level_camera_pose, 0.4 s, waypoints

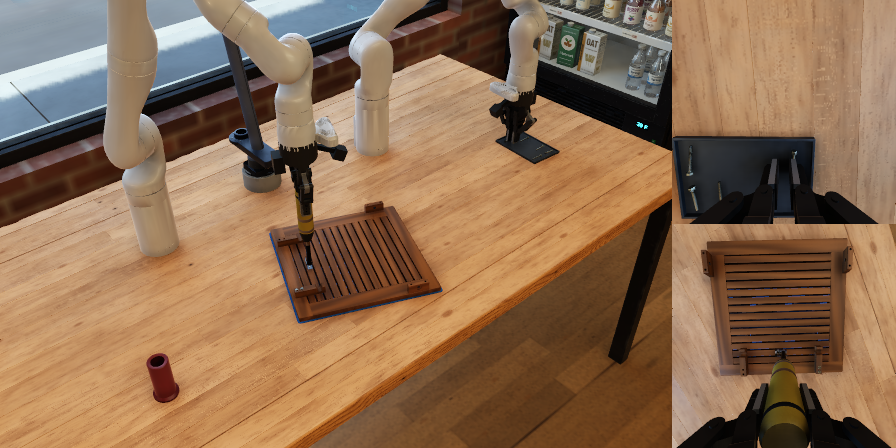R -99 817 1156, 2 100 -1, 24 -1 -97, 33. L 454 978 1673, -1 100 2, -57 -2 82, 11. Camera 1770, -2 61 80, 100 4 0
R475704539502600499524499403033 L614745668499600502443498582011

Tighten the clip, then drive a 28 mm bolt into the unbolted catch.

R475704539503600500524499403023 L615744667499600502443498582011
